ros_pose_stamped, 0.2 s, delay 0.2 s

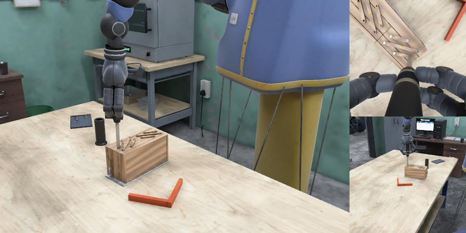R 708 163 225, 3 -7 -100, 36 93 -5, 16, tips 0 -24 158, 15 18 158, -15 11 159. Base. Camera 939 1100 593, -39 -85 -37, -91 41 0
pose: {position: {x: 0.7080, y: 0.1630, z: 0.2252}, orientation: {x: 0.184, y: 0.982, z: -0.032, w: 0.022}}
gripper: {position: 0.0156}
thumb: {thumb_x: 0.0000, thumb_y: -0.0239, thumb_z: 0.1585}
index: {index_x: 0.0152, index_y: 0.0178, index_z: 0.1577}
middle: {middle_x: -0.0152, middle_y: 0.0107, middle_z: 0.1588}
base: {forward: 0.0000, left: 0.0000, turn_left: 0.000}

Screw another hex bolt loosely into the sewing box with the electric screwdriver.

pose: {position: {x: 0.7079, y: 0.1625, z: 0.2219}, orientation: {x: 0.184, y: 0.982, z: -0.033, w: 0.022}}
gripper: {position: 0.0009}
thumb: {thumb_x: 0.0000, thumb_y: -0.0119, thumb_z: 0.1532}
index: {index_x: 0.0152, index_y: 0.0038, index_z: 0.1509}
middle: {middle_x: -0.0152, middle_y: 0.0072, middle_z: 0.1578}
